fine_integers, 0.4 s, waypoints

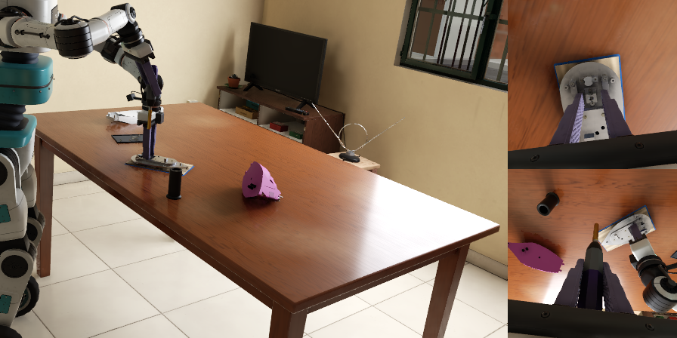R 467 -169 309, 42 18 -89, -37 93 1, 29. L 474 7 36, 1 1 -100, 43 90 1, 31. Base. Camera 335 -2084 726, 24 92 -32, 97 -21 12
46700,-16947,30934,-5077,26215,1335,2899,47386,667,3619,6892,30575,185,3069,0,0,0

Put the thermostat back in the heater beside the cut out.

46694,-16925,30943,-5144,26206,1333,1899,47148,514,6019,6891,30550,331,2425,-17,-6,-4
